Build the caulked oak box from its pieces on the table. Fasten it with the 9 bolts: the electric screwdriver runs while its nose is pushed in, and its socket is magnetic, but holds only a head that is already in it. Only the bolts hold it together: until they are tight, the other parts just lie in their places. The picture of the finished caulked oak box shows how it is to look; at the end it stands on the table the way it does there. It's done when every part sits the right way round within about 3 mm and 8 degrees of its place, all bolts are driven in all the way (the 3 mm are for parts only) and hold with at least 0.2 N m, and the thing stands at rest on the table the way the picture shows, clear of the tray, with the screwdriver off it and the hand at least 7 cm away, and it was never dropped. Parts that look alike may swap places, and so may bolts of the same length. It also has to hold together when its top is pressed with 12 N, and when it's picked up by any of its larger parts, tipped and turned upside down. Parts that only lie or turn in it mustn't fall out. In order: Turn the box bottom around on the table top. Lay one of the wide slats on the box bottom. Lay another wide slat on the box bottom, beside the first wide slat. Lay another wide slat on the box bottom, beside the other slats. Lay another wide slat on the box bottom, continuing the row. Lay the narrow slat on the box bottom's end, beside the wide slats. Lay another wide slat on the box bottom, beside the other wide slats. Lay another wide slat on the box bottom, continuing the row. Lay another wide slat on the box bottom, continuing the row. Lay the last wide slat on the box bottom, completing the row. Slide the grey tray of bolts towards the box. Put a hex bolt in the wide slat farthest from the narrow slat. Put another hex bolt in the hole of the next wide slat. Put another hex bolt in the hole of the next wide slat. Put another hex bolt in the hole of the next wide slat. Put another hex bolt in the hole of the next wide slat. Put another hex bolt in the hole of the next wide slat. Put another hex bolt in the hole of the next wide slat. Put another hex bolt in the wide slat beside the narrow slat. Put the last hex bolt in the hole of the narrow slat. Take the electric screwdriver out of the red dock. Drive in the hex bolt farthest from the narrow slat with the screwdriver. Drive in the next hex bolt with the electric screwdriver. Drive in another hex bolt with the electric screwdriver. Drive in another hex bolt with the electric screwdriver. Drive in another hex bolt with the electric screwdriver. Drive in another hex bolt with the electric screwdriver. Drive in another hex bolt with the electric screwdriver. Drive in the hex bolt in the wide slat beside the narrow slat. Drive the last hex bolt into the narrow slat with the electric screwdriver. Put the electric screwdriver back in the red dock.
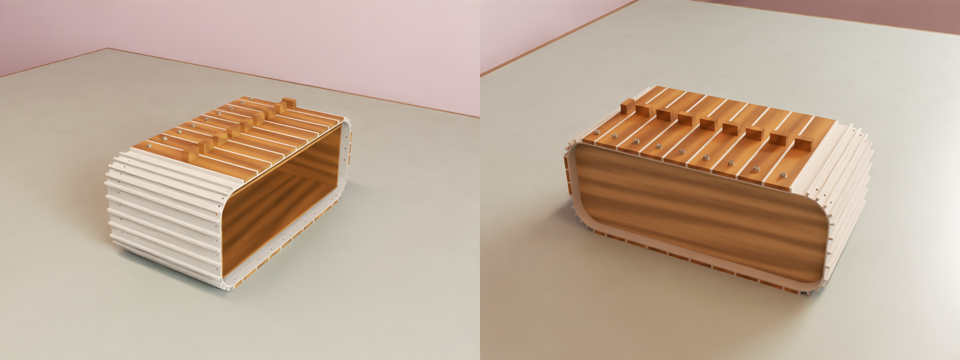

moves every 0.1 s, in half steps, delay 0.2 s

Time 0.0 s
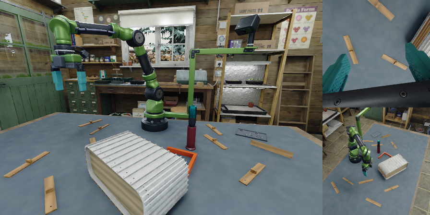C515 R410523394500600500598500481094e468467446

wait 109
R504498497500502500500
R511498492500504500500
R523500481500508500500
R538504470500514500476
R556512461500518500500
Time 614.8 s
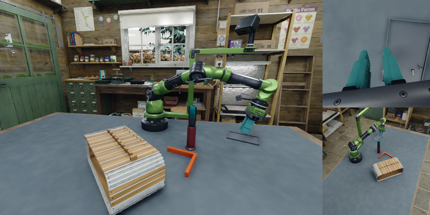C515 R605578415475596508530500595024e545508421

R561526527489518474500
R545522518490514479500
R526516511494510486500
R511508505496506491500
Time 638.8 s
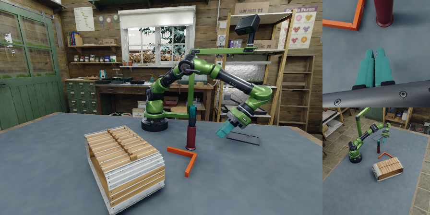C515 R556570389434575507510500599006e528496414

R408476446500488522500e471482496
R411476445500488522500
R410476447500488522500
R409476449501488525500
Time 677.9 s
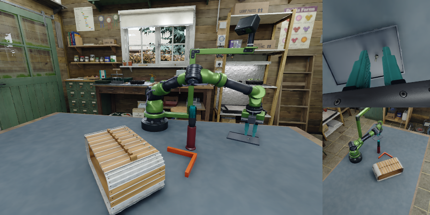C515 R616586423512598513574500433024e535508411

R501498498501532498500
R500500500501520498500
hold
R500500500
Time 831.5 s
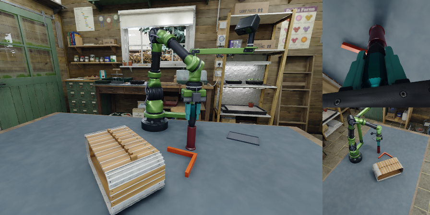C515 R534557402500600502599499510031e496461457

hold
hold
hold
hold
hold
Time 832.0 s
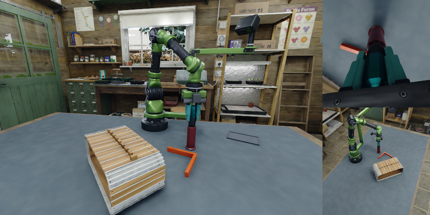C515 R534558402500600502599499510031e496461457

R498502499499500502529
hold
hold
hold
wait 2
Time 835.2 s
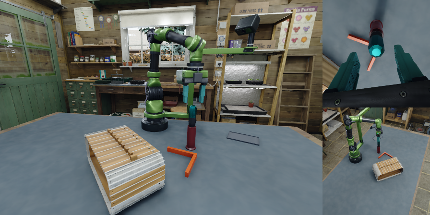C515 R534537402500600500599500510060e493461465

done
